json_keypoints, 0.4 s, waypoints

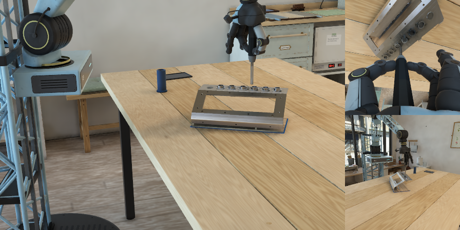R 748 53 239, 9 11 -99, -43 90 6, 21, tips 0 -26 158, 30 95 177, 0 19 160, -30 95 176. Camera 409 -1680 579, 3 95 -31, 100 -4 -3
{"arm": {"points": [737.6, 40.7, 357.8, 757.2, 34.8, 237.8, 739.2, 72.1, 240.2], "thumb": [0.0, -26.2, 157.8], "index": [30.3, 94.9, 176.5], "middle": [0.0, 18.6, 160.0], "ring": [-30.3, 94.6, 176.3]}}

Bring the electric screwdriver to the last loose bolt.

{"arm": {"points": [726.4, 40.2, 357.0, 743.5, 40.7, 237.5, 731.7, 65.1, 239.0], "thumb": [0.0, -13.7, 151.9], "index": [30.3, 95.2, 176.4], "middle": [0.0, -1.4, 148.3], "ring": [-30.3, 94.6, 175.9]}}
